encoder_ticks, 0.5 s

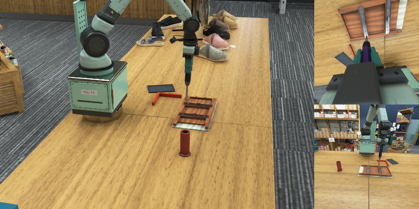R joints -31 31 -11 112 10 39 15, 400 142 215, -4 0 -100, -2 -100 0, 27. Camera 688 -1697 901, -21 88 -43, 97 23 -1
1692,2403,1925,3327,2166,2497,2220,27

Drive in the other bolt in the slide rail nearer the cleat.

1700,2417,1932,3322,2174,2503,2212,0
